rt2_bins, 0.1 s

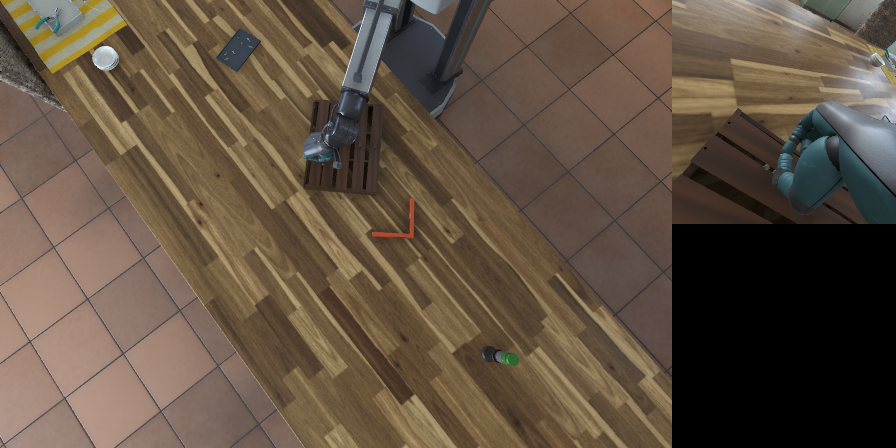R 677 341 71, -10 14 -98, 69 -71 -17, 0, tips 17 43 103, 20 54 102, 7 33 76, -8 29 69, -17 31 61. Base. Camera 926 781 1434, -11 -17 -98, -79 61 -2

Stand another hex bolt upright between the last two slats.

0 128 131 124 127 128 131 255 128 128 128 128 128 128 128 128 128 128 128 128 128 128 128 128 128 128
